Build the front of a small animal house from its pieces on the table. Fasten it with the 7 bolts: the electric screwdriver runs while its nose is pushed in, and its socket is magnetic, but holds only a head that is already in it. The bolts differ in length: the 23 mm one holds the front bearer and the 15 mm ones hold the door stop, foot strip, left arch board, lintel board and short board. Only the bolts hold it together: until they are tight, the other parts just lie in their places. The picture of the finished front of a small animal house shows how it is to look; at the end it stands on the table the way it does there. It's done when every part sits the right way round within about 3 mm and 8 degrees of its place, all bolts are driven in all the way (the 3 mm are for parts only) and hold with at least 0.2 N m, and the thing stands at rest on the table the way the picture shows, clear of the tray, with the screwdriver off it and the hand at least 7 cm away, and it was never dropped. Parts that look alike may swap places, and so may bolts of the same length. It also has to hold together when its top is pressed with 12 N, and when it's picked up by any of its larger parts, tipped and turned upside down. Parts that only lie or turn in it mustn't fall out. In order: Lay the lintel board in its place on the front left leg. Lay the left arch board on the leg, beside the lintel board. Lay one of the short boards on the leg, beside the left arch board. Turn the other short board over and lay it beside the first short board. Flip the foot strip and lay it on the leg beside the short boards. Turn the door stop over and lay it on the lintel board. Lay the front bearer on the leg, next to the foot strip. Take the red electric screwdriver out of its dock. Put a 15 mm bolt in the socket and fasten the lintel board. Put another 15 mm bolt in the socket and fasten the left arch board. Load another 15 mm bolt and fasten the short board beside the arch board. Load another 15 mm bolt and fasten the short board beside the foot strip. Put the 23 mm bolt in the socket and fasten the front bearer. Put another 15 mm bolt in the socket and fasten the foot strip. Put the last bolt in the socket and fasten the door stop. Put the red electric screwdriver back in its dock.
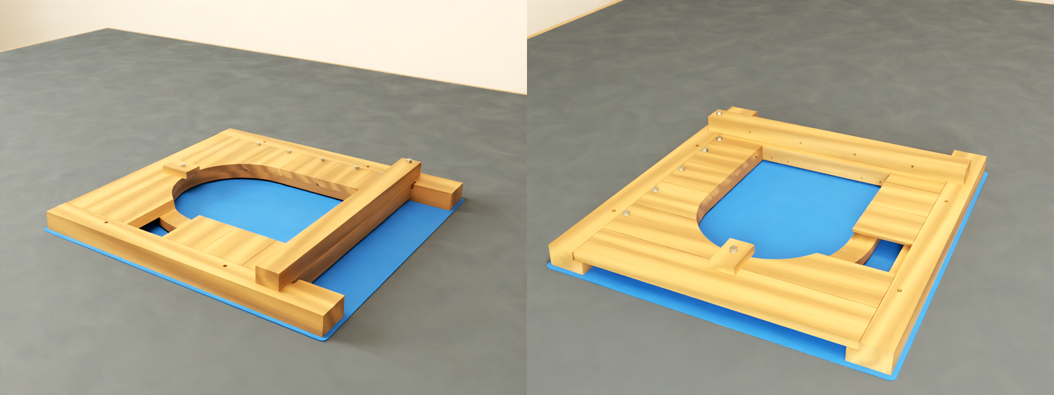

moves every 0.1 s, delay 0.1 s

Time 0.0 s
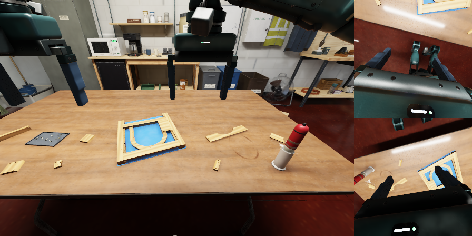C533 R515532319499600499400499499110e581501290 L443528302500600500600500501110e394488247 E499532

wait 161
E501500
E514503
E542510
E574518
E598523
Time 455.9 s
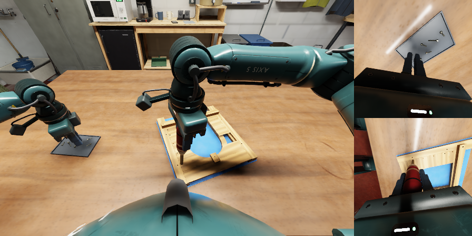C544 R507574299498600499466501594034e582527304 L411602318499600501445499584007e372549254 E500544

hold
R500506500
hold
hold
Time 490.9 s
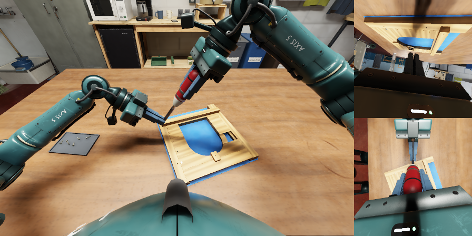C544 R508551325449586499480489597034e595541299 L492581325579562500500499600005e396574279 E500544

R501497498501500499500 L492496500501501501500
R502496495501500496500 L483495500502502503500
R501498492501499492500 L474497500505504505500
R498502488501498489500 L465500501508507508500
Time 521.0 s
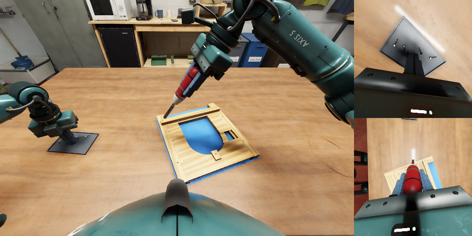C544 R508549325449586500481489598034e596539299 L402605321500600500591500540001e372553253 E500544

L505482500500498499500
L511478501500496497500
L520479501500493494500
L530482502499488490500
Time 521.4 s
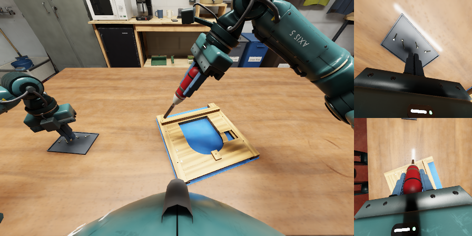C544 R508549325449586500481489598034e596539299 L405598321503600500590497544001e372552254 E500544

L539486502498484487500
L545490502497482486500
L548491502496482485500
L549491501495482484500
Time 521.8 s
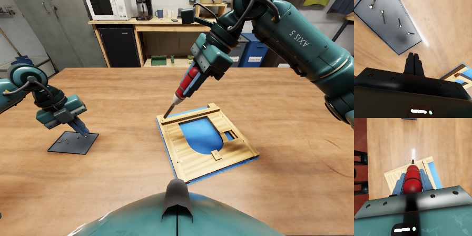C544 R508549325449586500481489598034e596539299 L423592322522598500574484565001e374554258 E500544

L549490501494482484500
L548490502493483485500
L548490503492483485500
L548489503491483484500
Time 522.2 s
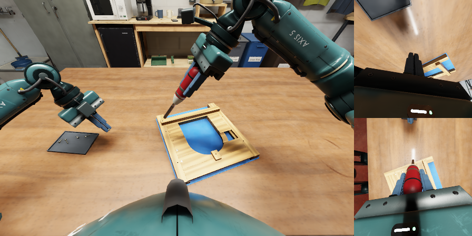C544 R508549325449586500481489598034e596539299 L445588323544590499550477584001e378559264 E500544

L547489503490484484500
L547489502489484485500
L548490502488485485500
L547491503488486485500
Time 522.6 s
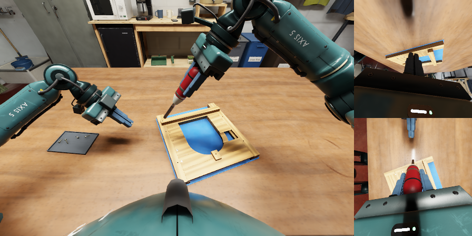C544 R508549325449586500481489598034e596539299 L466583324563578499522483596001e384565270 E500544

L544492503489487486500
L538494503490490488500
L530497502492493491500
L521501501495496495500
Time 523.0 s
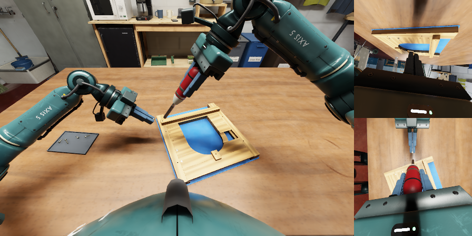C544 R508549325449586500481489598034e596539299 L484580325577564499504497600001e391571276 E500544

L512503500498498498500
L506503500
hold
L500500500
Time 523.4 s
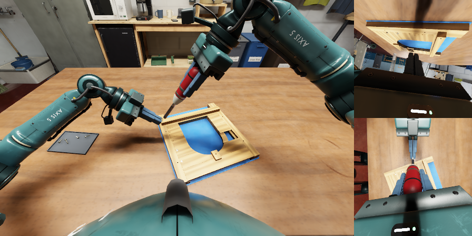C544 R508549325449586500481489598034e596539299 L489581325579561499501500600001e394573278 E500544

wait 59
L501500500
L503499500
L505498500
L506497500
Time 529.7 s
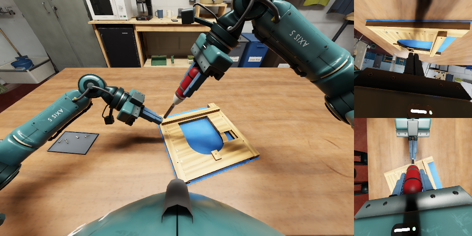C544 R508549325449586500481489598034e596539299 L490580325579562499501500600001e394573278 E500544

L505497500
L503497500
L502496500
L502495500
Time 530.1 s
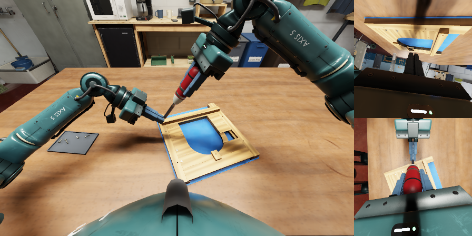C544 R508549325449586500481489598034e596539299 L491579325579562499501500600001e396573279 E500544

L503494500
L504493500
hold
L503495499
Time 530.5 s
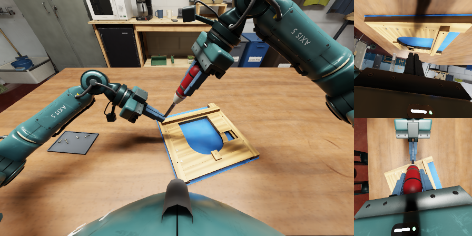C544 R508548325449586500481489598034e596538299 L492578325578563499501500600002e396572280 E500544

hold
hold
L501498500
L500500500
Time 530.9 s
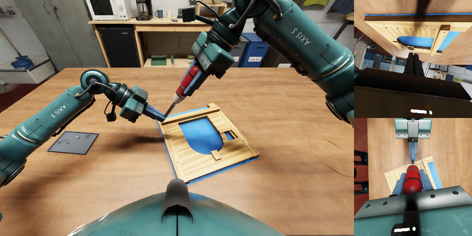C544 R508548325449586500481489598034e596538299 L492578325578562500501500600001e396572281 E500544

L499501500
L499501499
hold
L500500500
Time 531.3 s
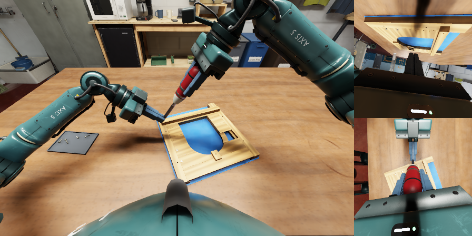C544 R508549325449586500481489598034e596539299 L492579325579562499501500600001e396573280 E500544

hold
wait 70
L500500500500500500514
L500500500500500500506
L500500500500500500506
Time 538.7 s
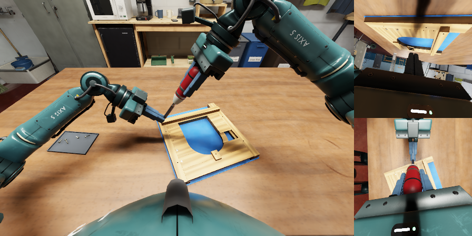C544 R508549325449586500481489598034e596539299 L492579325579562499501500600003e396573280 E500544

hold
hold
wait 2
R500498500 L499499499
R501497499 L496497499
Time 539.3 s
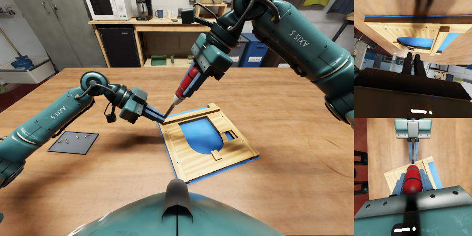C544 R508549325449586500481489598034e596539299 L492579325579562499501500600008e396573280 E500544

R501496499500499498500 L489495500501500501500
R501496498500499495500 L481494500502501503500
R497499497501498491500 L471497500503503506500
R494504496502498488500 L462501501504504509500
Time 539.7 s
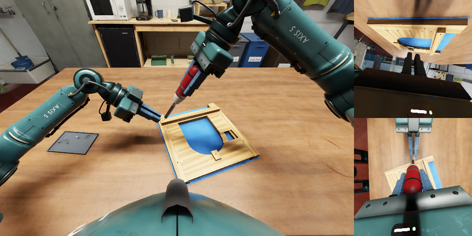C544 R508548325452588499480490597034e594537299 L487577325577563500501498600008e393571278 E500544

R491508495502497486500 L456507502505505512500
R490511494501496485500 L453510501506506513500
R489511494501496484500e473483507 L452511502506507514500
R489511494501497484500e474477505 L452511503505507515500e487485490
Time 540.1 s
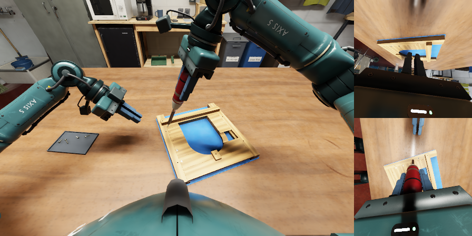C544 R505552323472596500473492596034e585531303 L469579326566575500509492599008e386565273 E500544

R491510495501497486500e477476502 L453511502505507515500
R492511495500497488500e480479501 L452510501505508515500
R494511496500498491500 L452510500504508515500
R496509498500499495500 L451510500503508515500
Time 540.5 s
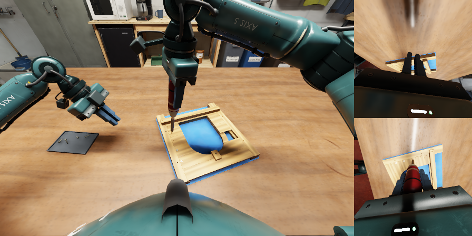C544 R500557320493600500467498595034e575522304 L447584327548588500523487596008e381559268 E500544

R499506499500499498500 L452510501503508515500
R500503500 L454509503503508514500
R499501499 L453510503503508514500
L452511503502509515500
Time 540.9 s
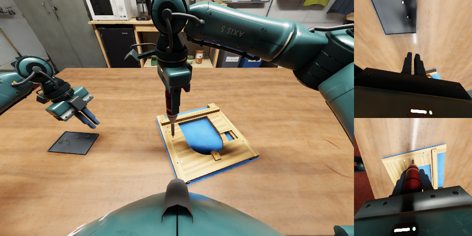C544 R500561320498600500466500594034e572522305 L426589327528596500537489592008e377556264 E500544

R500499500 L454511503501509515500
L456512502501508513500
L465512501501506510500
L475512501501504508500
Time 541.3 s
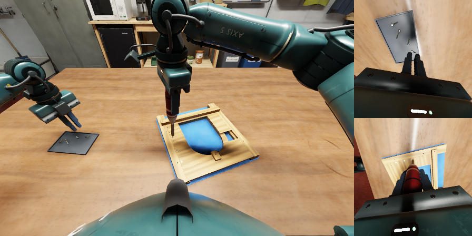C544 R499561320498600500466500594034e572522305 L406594329508600500551496586008e375553261 E500544

L486509502500502505500
L495506501500501502500
L500504500
hold
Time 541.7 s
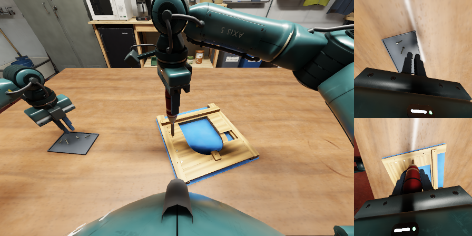C544 R499561320498600500466500594034e572522305 L399598329500600500554500584008e375553259 E500544

L500500500
hold
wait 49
R500500500
R500501500
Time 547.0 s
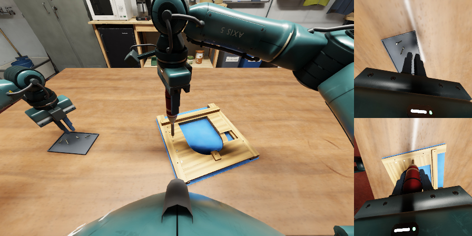C544 R499561320498600500466500594034e572522305 L399598329500600500554500584008e375553259 E500544

R500504500
R501506500
R501507500
R500506500
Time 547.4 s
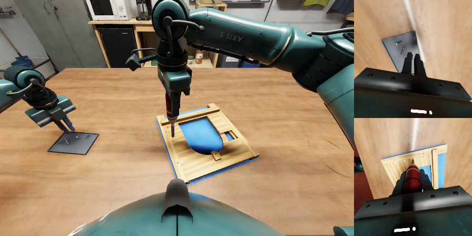C544 R500563320498600500466500594034e572523305 L399598329500600500554500584008e375553259 E500544

R500505500
R500504499
R500502499
R500501500
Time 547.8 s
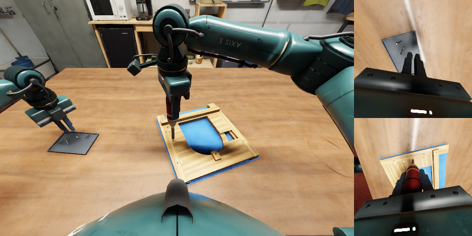C544 R500566320498600500466500594034e573525305 L399598329500600500554500584008e375553259 E500544

R500501501
R500501500
hold
hold
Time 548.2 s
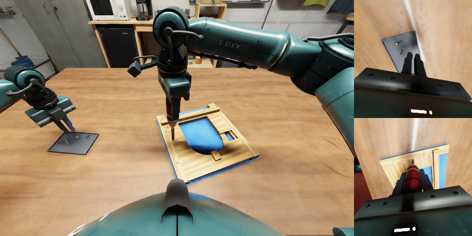C544 R500567320498600500466500594034e573525305 L399598329500600500554500584008e375553259 E500544

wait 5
Re499505501
hold
R500500500
R500502500
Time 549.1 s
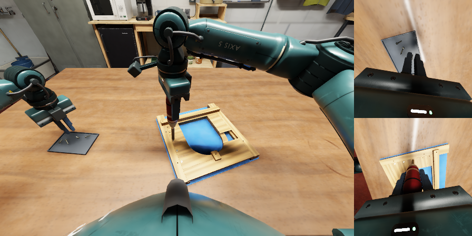C544 R500567320498600499466500594034e573527306 L399598329500600500554500584008e375553259 E500544

R500505500
R500506500
R500506500
R500507500
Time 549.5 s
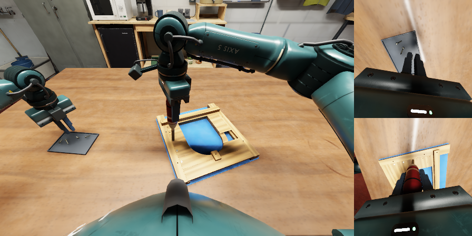C544 R500568320498600500466500594034e573528306 L399598329500600500554500584008e375553259 E500544

hold
R500505500
R500505500
hold
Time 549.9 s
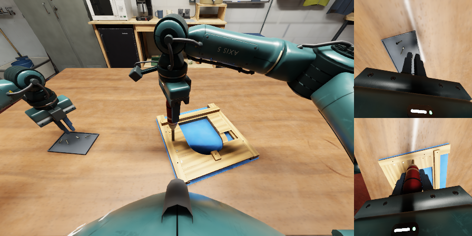C544 R500569320498600500466500594034e573528306 L399598329500600500554500584008e375553259 E500544

R500506500
hold
hold
R500506500
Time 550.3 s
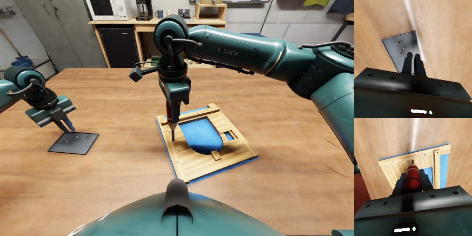C544 R500570320498600500466500594034e573528306 L399598329500600500554500584008e375553259 E500544

hold
R500506500
hold
R500506500
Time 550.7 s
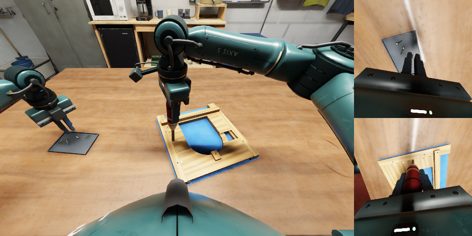C544 R500570320498600500466500594034e573528306 L399598329500600500554500584008e375553259 E500544

hold
R500506500
hold
R500506500
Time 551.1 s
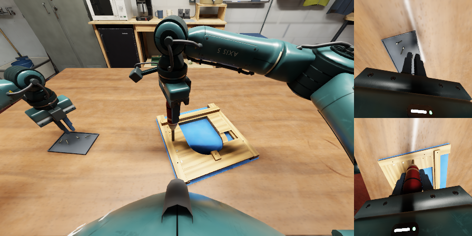C544 R500570320498600500466500594034e573528306 L399598329500600500554500584008e375553259 E500544

hold
R500506500
hold
R500506500
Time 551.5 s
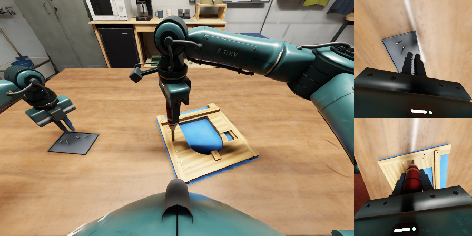C544 R500570320498600500466500594034e573529306 L399598329500600500554500584008e375553259 E500544

hold
R500506500
hold
R500506500
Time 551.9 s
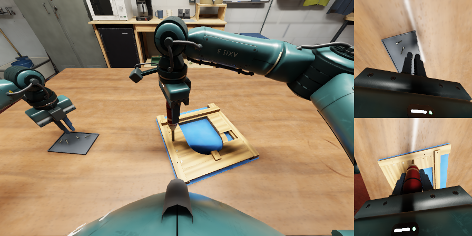C544 R500570320498600500466500594034e573529306 L399598329500600500554500584008e375553259 E500544

hold
R500507500
hold
R500506500
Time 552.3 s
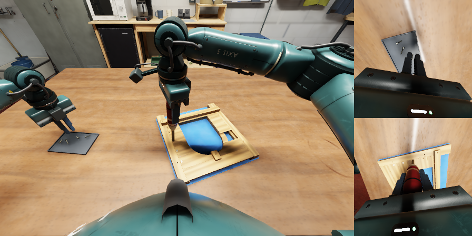C544 R500570320498600500466500594034e573529306 L399598329500600500554500584008e375553259 E500544

hold
hold
R500506500
hold
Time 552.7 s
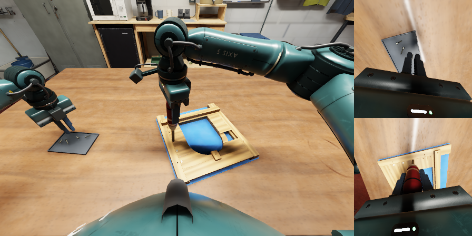C544 R500571320498600500466500594034e573529306 L399598329500600500554500584008e375553259 E500544

R500506500
hold
R500506500
hold
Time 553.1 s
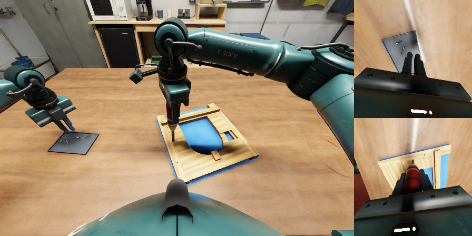C544 R500571320498600500466500594034e573529306 L399598329500600500554500584008e375553259 E500544

R500506500
hold
R500507500
hold
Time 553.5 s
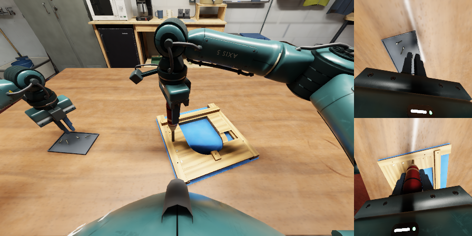C544 R500571320498600500466500594034e573529306 L399598329500600500554500584008e375553259 E500544

R500506500
hold
hold
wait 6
Re499514501
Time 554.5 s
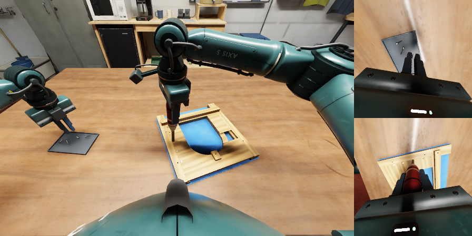C544 R500571320498600500466500594034e573529306 L399598329500600500554500584008e375553259 E500544

Le500500500
hold
hold
hold
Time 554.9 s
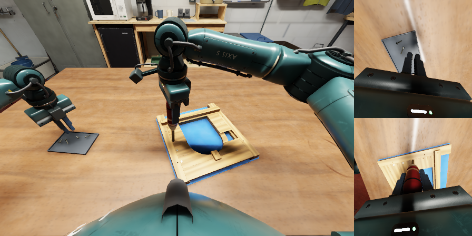C544 R500571320498600500466500594034e573531306 L399598329500600500554500584008e375553259 E500544

hold
hold
hold
hold
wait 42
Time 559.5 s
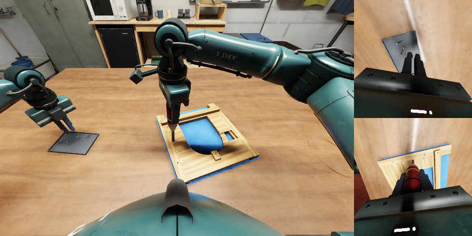C544 R500571320498600500466500594034e573531306 L399598329500600500554500584008e375553259 E500544

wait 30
L501502500500499500500
R500505500 L502504499500498500500
R500504500 L503508498500497500500
R500502500 L505512497500495500500
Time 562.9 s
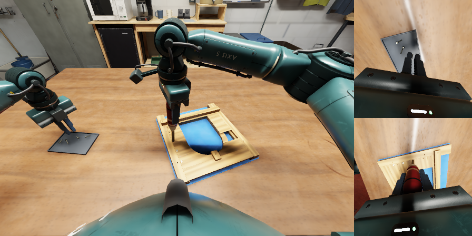C544 R500571320498600500466500594034e573531306 L399599329500600500553500585008e375554259 E500544

R500498500 L506513497500494500500
R500493500 L504512498500496500500
R501487500 L502510499
R501479501500501502500 L501507500
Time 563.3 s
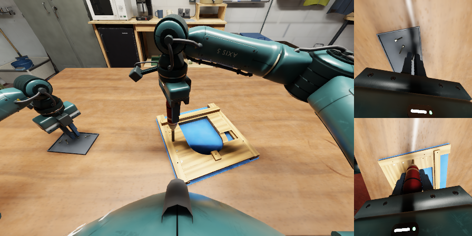C544 R500569320498600499466500594034e573530306 L401604328500600500547500588008e374555258 E500544

R502477501500502506500 L500504500
R505479503500502509500 L500503500
R508481505500503512500 L500501500500500500503
R509484506499503515500 L500501500500500500503
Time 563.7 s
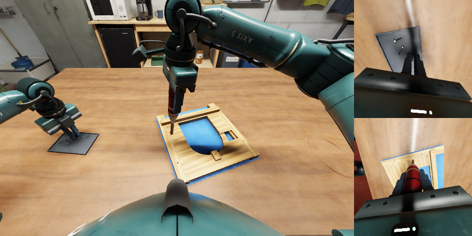C544 R501560321488599500469496595034e576528305 L401606328500600500547500588008e374555258 E500544

R509486506499504517500
R509487506499504518500 L500501500500500500496
R509487506498504516500 L501501500
R508488505498503514500 L502501499
